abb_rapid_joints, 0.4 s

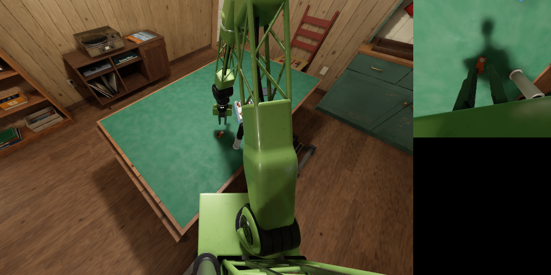R joints -10 39 129 -11 19 32, 634 91 74, -10 -8 -99, -17 -98 10, 24. Torso joints 631. Base. Head 0 54. Camera 13 194 783, 59 0 -81, 0 -100 0
MoveAbsJ [-10.5,39.3,129.3,-11.1,18.6,32.1], vmax, fine, tool0;
g_MoveTo 23.7;
Set_torso [631.2];
Set_base [0.0,0.0,0.0];
Set_head [-0.1,54.1];

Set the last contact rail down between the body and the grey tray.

MoveAbsJ [-12.6,39.4,129.9,-14.3,20.7,11.9], vmax, fine, tool0;
Set_base [0.1,-0.1,0.0];
